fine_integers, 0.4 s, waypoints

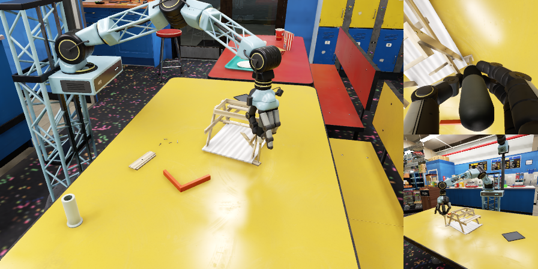R 894 -270 154, 1 -2 -100, 63 -78 2, 24, tips 0 -22 175, 30 19 177, 0 25 178, -30 95 176. Base. Camera 826 -1326 729, -12 86 -49, 99 14 -1
89406,-26984,15416,29435,10371,29,2368,0,-2172,17535,3034,1870,17740,0,2526,17771,-3034,9458,17621,0,0,0

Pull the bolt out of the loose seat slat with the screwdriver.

89295,-26349,15616,31207,753,-105,979,0,156,16584,3034,-150,16843,0,489,17068,-3034,9458,17618,3,10,0
